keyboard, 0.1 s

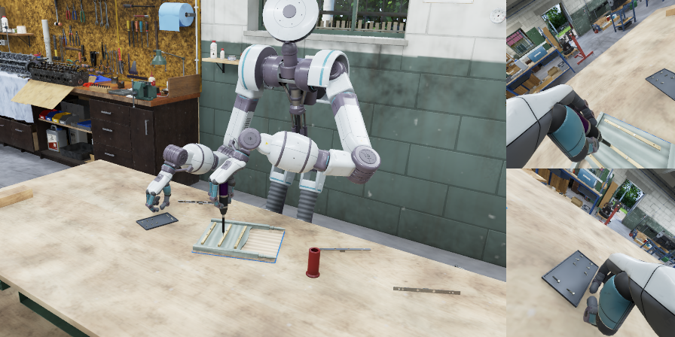R -386 831 1798, 0 100 0, -67 0 -75, 0, tips 24 44 133, 27 73 135, 9 54 93. L -97 674 1551, 2 100 4, 73 -4 69, 23, tips 19 -31 152, 32 -73 154, 7 -75 154. Base. Camera 1608, 1 33 94, 100 -3 0

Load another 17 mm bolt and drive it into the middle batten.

L> f2 x14
